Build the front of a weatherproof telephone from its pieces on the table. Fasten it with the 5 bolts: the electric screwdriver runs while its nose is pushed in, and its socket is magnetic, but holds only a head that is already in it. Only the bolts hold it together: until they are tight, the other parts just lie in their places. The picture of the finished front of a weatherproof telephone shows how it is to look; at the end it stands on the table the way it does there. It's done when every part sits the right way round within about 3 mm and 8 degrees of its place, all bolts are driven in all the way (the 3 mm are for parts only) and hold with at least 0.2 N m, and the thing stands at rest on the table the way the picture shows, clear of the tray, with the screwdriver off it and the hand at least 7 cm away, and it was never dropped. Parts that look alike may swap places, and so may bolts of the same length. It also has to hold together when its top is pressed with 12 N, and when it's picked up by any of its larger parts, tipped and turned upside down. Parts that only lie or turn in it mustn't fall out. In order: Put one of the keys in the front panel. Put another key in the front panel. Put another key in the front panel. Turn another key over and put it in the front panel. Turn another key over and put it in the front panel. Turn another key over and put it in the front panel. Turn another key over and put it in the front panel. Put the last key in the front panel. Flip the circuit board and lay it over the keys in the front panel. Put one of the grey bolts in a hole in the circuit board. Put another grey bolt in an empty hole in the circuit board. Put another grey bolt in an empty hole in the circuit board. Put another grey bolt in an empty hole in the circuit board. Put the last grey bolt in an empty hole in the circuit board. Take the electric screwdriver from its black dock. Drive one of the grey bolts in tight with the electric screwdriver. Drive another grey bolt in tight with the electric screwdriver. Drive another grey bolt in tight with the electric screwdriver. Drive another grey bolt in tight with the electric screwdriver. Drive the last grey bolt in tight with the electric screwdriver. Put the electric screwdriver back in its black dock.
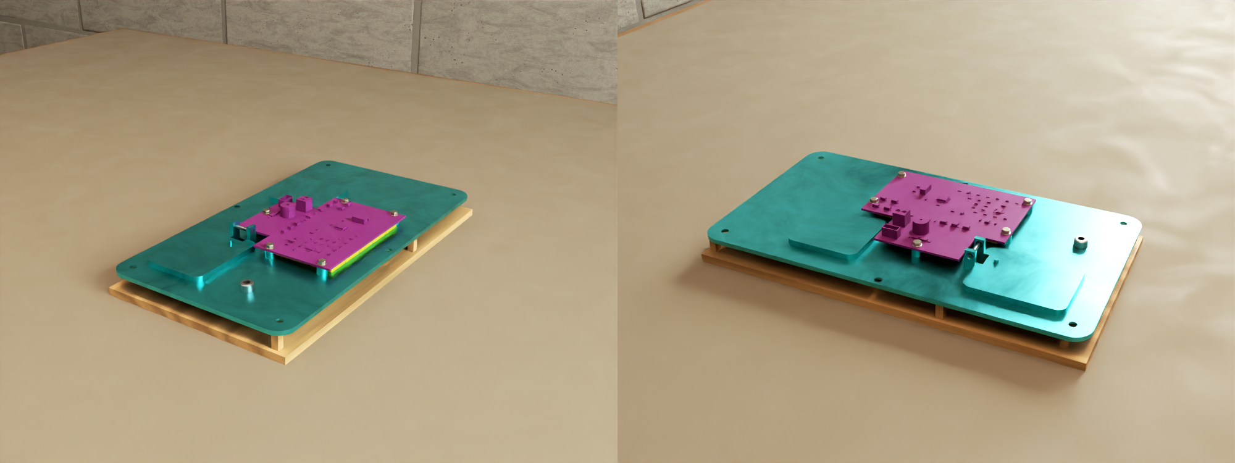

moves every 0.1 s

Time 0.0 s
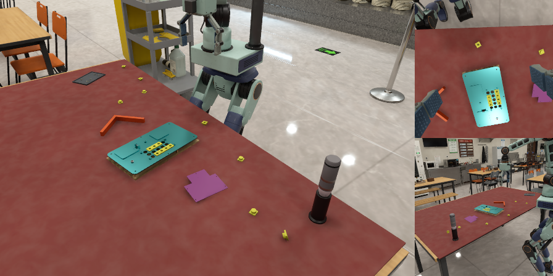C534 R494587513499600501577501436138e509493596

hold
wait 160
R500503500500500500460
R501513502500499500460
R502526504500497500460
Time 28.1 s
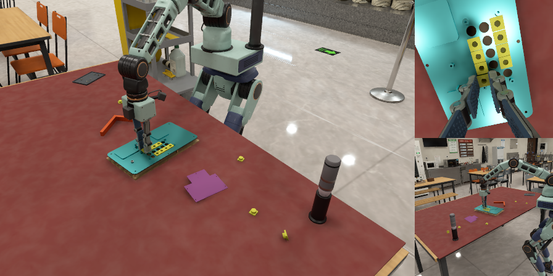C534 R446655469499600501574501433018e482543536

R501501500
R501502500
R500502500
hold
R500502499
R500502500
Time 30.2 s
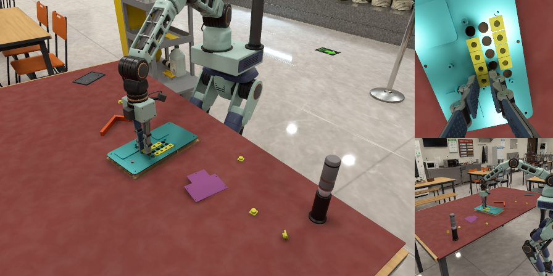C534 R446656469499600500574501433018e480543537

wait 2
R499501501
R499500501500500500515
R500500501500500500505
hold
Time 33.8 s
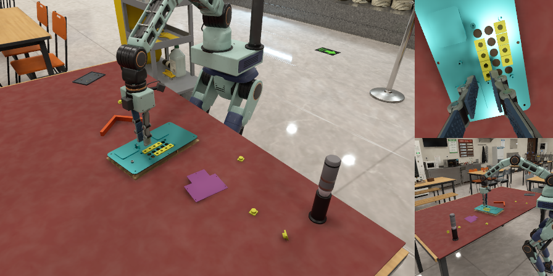C534 R445647472499600500575501434024e480537540

R493492531500493500500
R492496543500491500500
R492497549500491500500
R493497550501490499500
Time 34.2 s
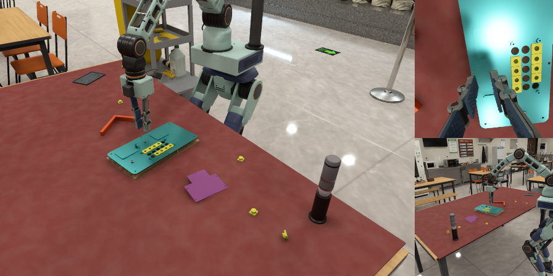C534 R442646491499600500583501445024e479525550

R492499549501490499500
R491500550501490500500
R491499551501490500500
R490498550501490500500
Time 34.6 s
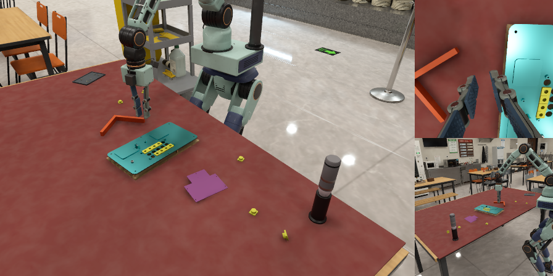C534 R438645513499600500591501458024e476515562

R489497548501490500500
R490497547501490499505
R490498547501490499500
R489499548501490500500
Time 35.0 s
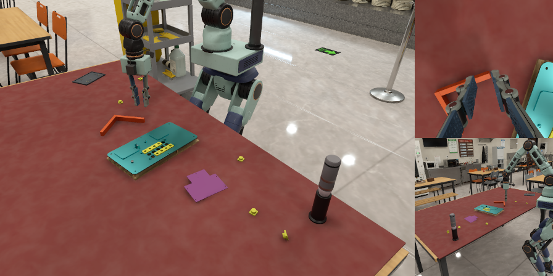C534 R433644534499600500596501473029e473509574

R488498549500490500500
R489496549500491500500
R489496549501491500500
R489497549501490500500
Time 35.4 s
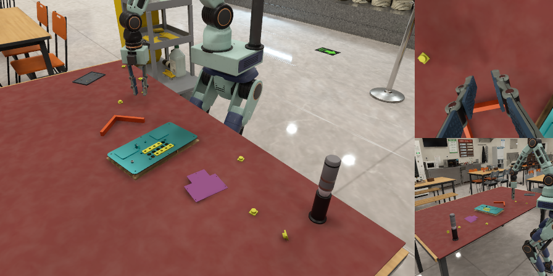C534 R428643556499600499599501487029e471504586

R490498549501490500500
R490499549501490500500
R490499547501490500500
R489499546501490500500
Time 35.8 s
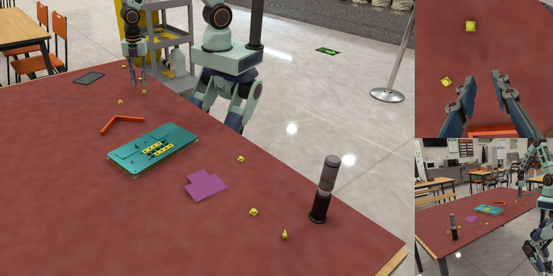C534 R424642577499600499600501503029e470502598

R488498547501490500500
R487498548500490500500
R488497550500490500500
R490497551501490500500
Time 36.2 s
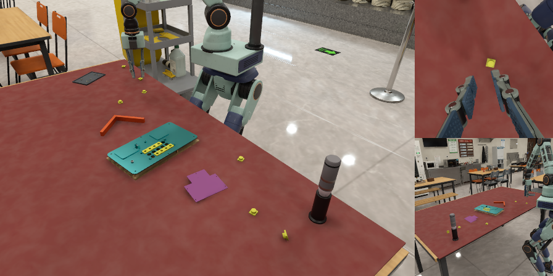C534 R418641599499600499598501518029e469501608

R490498551501490500500
R490499551501490500500
R491499550501490500500
R492499548501490501500
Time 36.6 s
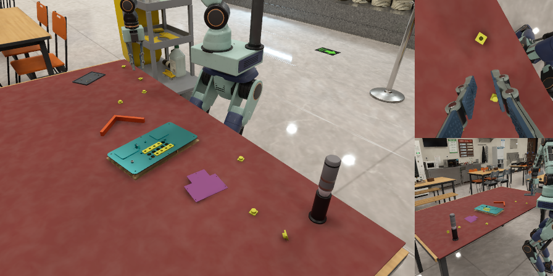C534 R414640622499600499594501533029e468502618

R493501546500491501500
R494503541500492500500
R495510527501494500500
R497515512
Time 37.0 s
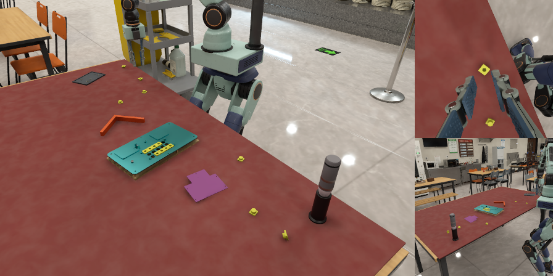C534 R411644637499600499590501543029e465505627

R498510504
hold
hold
hold
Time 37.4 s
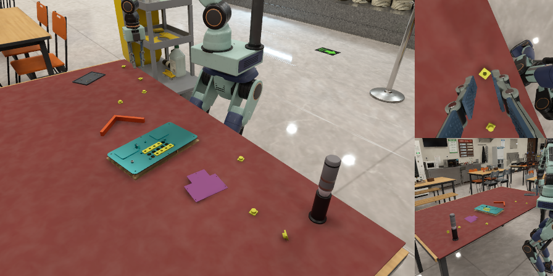C534 R411645637499600500590501543029e463506628

hold
hold
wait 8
R500502499500498500500
R500504499500494500500
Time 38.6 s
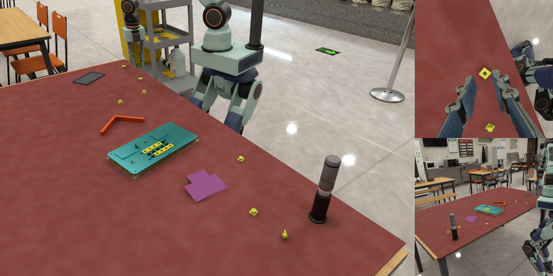C534 R411646637499600500589501546029e463506628

R500506499500492500500
R500506500500490500500
R501506500500489500500
R501506499500489500500
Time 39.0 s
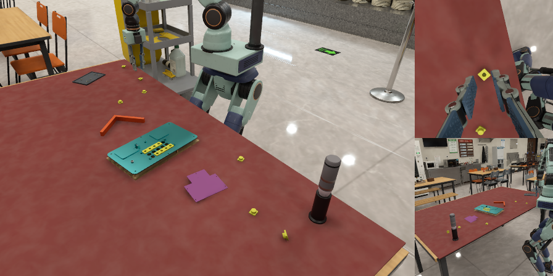C534 R411648637499600499581501559029e462507629

R501506499500490500500
R500507499500490500500
R500507499500489500500
R500507499500489500500
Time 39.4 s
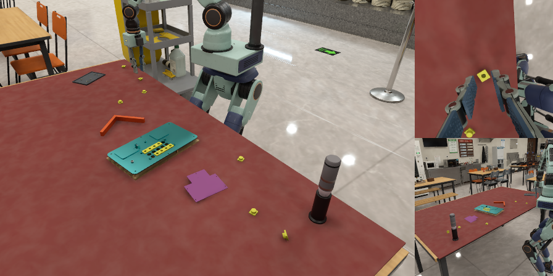C534 R411651636500600499570501571029e460509631

R501507498500489500500
R501507498500489500500
R501507499500490500500
R500507499500490500500
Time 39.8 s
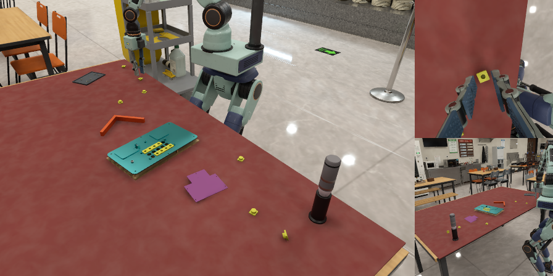C534 R411655636500600499558501582029e458510633

R500508499500490500500
R500510499500490500500
R500511500500493500500
R500510500500497500500e492505499
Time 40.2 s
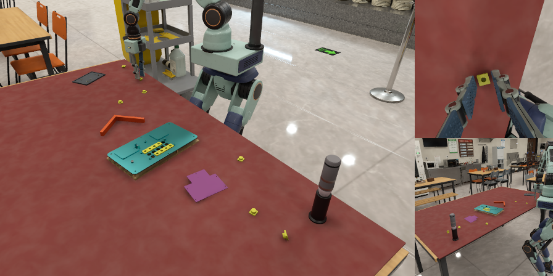C534 R411659636500600499547501588029e455513634

R500508499500499500500
R500505499
R500503500
hold
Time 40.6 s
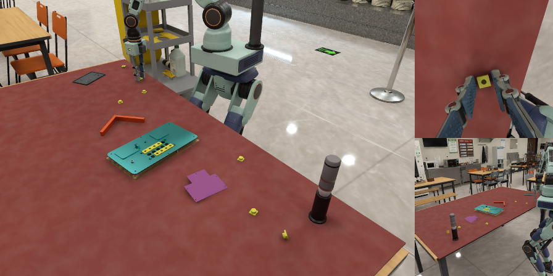C534 R411661635500600499547501588029e453514634

hold
R500500500500500500484
hold
hold
hold
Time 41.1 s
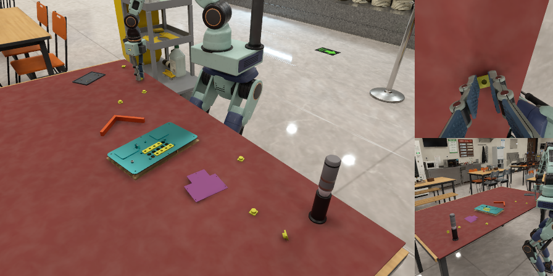C534 R411661635500600499547501588019e453514634

hold
hold
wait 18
R500498500
R501488498
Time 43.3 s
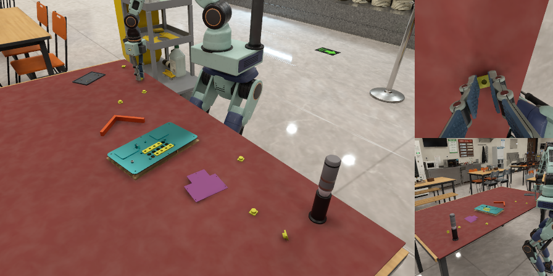C534 R411661635500600499547501588018e453514634

R502478494
R503473481500501500500
R504475468
R509485459500502500500
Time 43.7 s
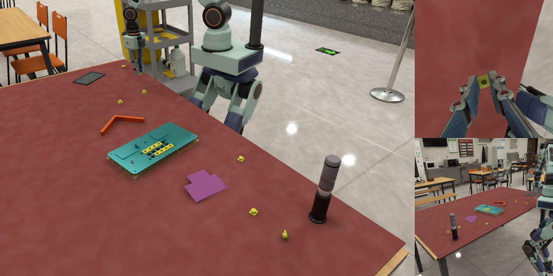C534 R412650627500600500548501588018e461507628

R512495454
R512500450499502500500
R511500450499502499500
R511500450500502499500
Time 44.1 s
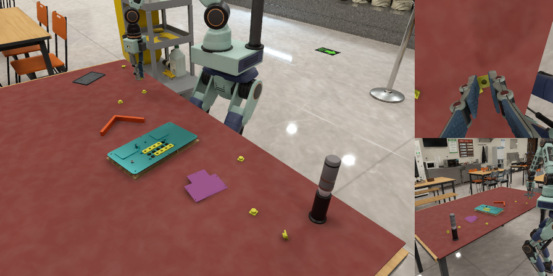C534 R418649606500600499550501586018e462505617

R511501452500502500500
R511500453499502500500
R511498453499502500500
R510499453499502500500
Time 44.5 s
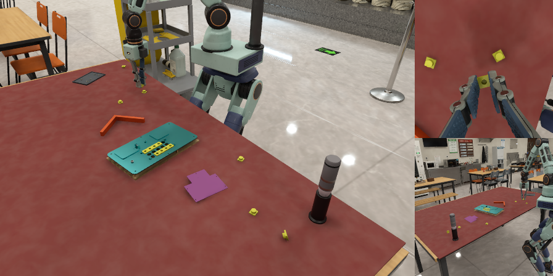C534 R423649585499600500553501585018e463504605

R510500453499502500500
R509501452500502500500
R508500450500502500500
R510498451499502500500
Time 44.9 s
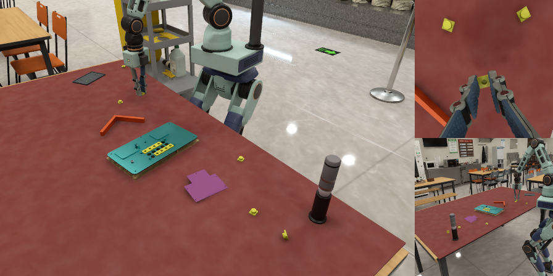C534 R427649563499600500556500583018e464506594

R512497452499502500500
R511498452499502500500
R511499451500502499500
R511498451500502500500e506508473
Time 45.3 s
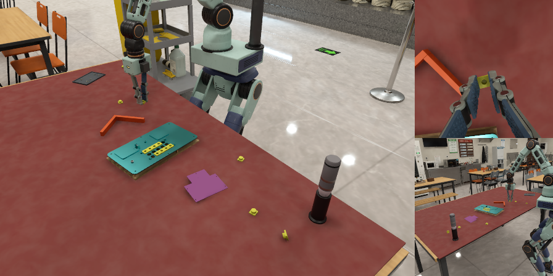C534 R432648542500600500559500581018e465509583

R512497452499502500500
R512497453499502500500
R511499453499502500500
R510500450499502500500
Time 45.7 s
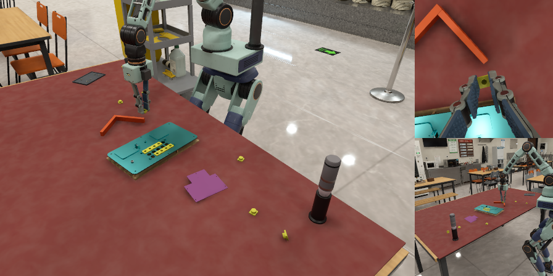C534 R437647521500600500561500579018e467514572

R509499451500502500500
R508498452500502500500
R508498453499502500500
R509498451499502500500
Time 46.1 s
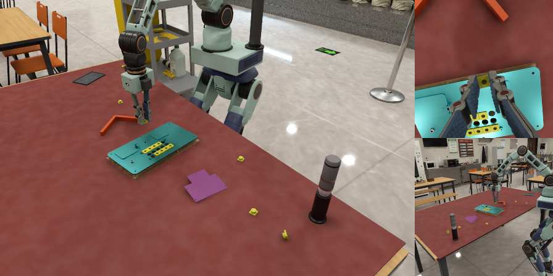C534 R441646500500600500564500577018e468521560

R510499449499502501500
R511500450499502501500
R512501451499502500500
R511506457499502500500
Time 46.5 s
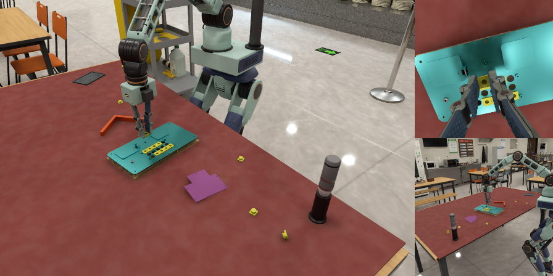C534 R445646477500600500566500575018e471533548

R509512464499502500500
R505517478
R502518492
R500511499
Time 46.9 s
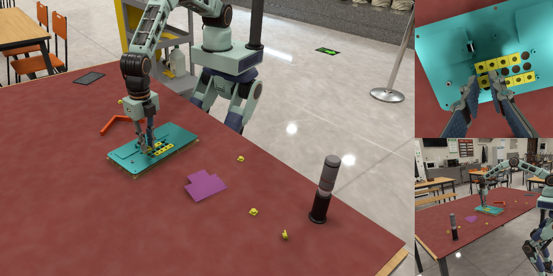C534 R448653467500600500567500574018e472544540

hold
R500500501
hold
hold
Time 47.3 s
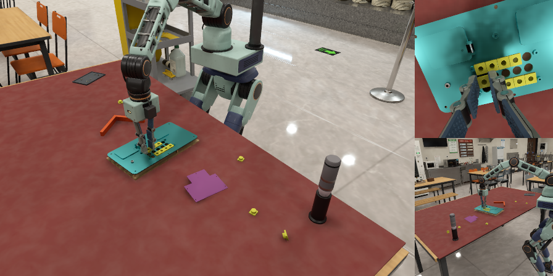C534 R448653467500600499567501574018e472544540

hold
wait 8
R500501499
R500503498
R500505498
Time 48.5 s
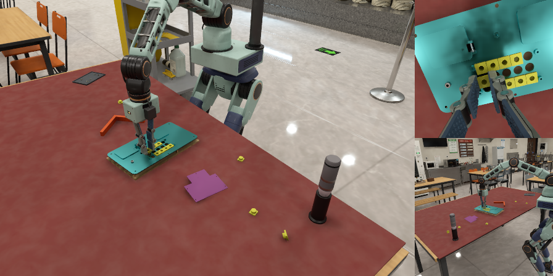C534 R448654467500600499567501574018e472544540

R500505499
R500505500
R500504500
R500505500
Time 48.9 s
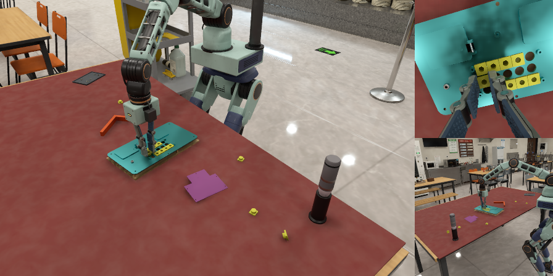C534 R448656466500600499567501574018e472546539

R500500500
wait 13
R500501500
hold
R500502501
hold
hold
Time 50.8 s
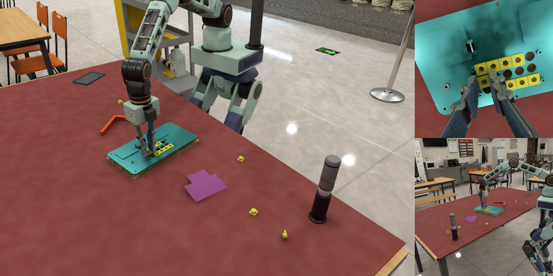C534 R448656466500600499567501574018e472545539

hold
hold
hold
R499502501
hold
hold
R500503501
hold
R499502501
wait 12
R500502502
hold
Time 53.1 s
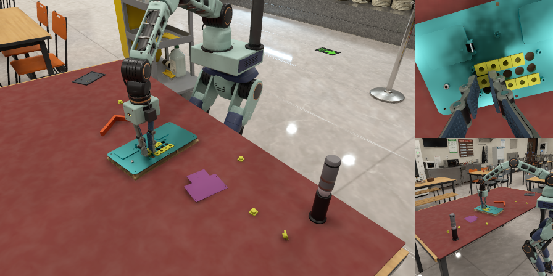C534 R448656467500600499567501574018e472545540

R499502501
hold
R500503500
R500502500
R499502501
hold
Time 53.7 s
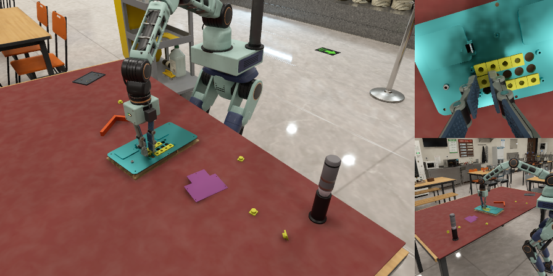C534 R448656467500600499567501574018e472545540

R499502500
hold
R500502500
R500502501
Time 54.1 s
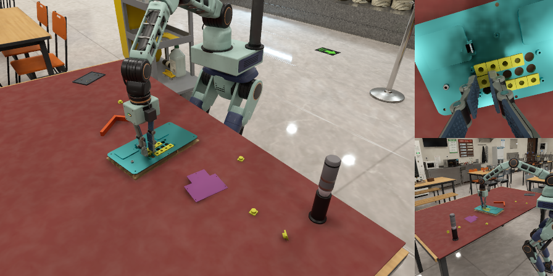C534 R448656467500600500567500574018e472545539

hold
R499502500
hold
hold
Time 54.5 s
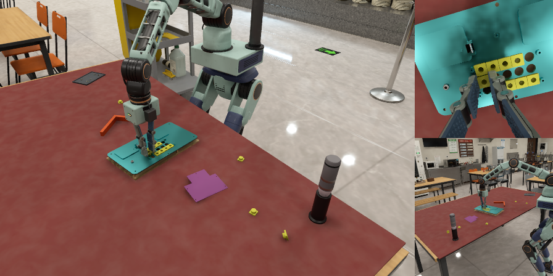C534 R448656467500600500567500574018e472546539

hold
hold
Re496500502
hold
hold
